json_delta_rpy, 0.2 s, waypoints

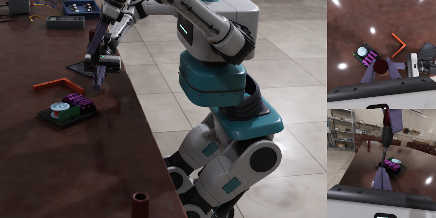R 439 -20 56, 25 95 -21, 97 -25 1, 1. L 454 -10 193, 42 -5 -90, -11 -99 0, 37. Base. Camera 589 1675 758, -20 -88 -42, -98 21 4

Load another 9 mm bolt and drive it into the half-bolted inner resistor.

{"right": {"position": {"x": -0.1, "y": -0.1, "z": -0.1}, "rotation": {"roll": -0.1, "pitch": 0.1, "yaw": -0.3}, "grip": 0.00}, "left": {"position": {"x": -0.7, "y": -3.7, "z": 1.0}, "rotation": {"roll": 0.0, "pitch": 0.0, "yaw": -9.5}, "grip": 0.20}}
